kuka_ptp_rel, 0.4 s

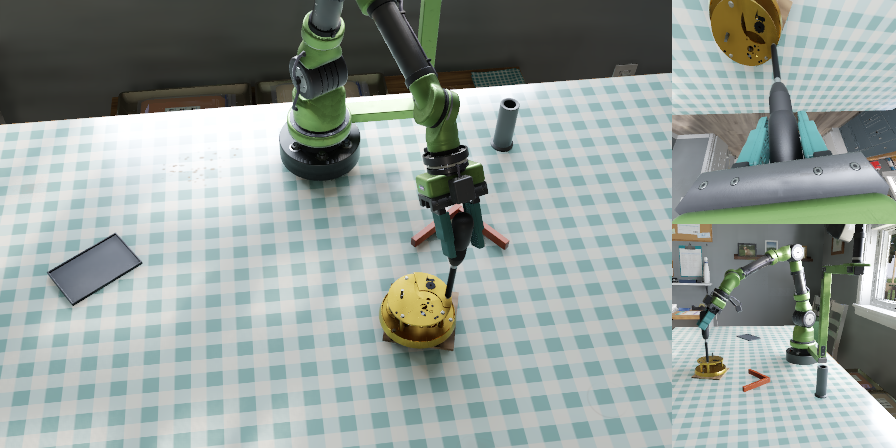R joints -27 9 -4 107 -16 34 4, 458 183 986, 55 16 -82, -28 96 0, 39. Camera 1229 -98 1974, -64 7 -76, 11 99 0

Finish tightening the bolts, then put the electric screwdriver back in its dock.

PTP_REL {A1 3.43, A2 2.96, A3 0.34, A4 -4.25, A5 3.58, A6 1.18, A7 -6.19}
GRIP(29.2)
